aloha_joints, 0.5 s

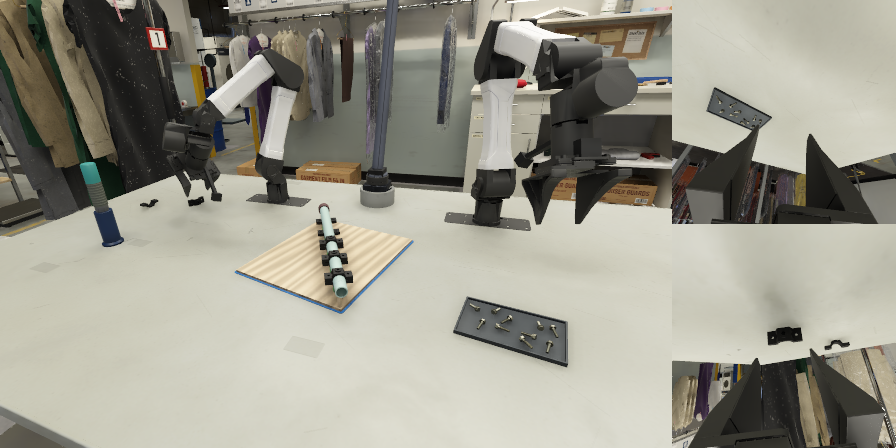R joints -41 -19 143 38 134 61, 165 -513 49, -29 -67 -68, 94 -35 -5, 64. L joints -23 -13 116 53 88 -4, 314 402 126, 40 13 -91, -31 95 0, 61. Camera 971 268 381, -84 -35 -41, -37 93 -4
[-0.394, -0.231, 2.025, 0.918, 1.534, -0.072, 0.82, -0.717, -0.336, 2.501, 0.658, 2.344, 1.060, 0.85]

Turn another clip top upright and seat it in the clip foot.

[-0.394, -0.231, 2.025, 0.918, 1.534, -0.072, 0.82, -0.751, -0.337, 2.578, 0.504, 2.336, 1.013, 0.85]
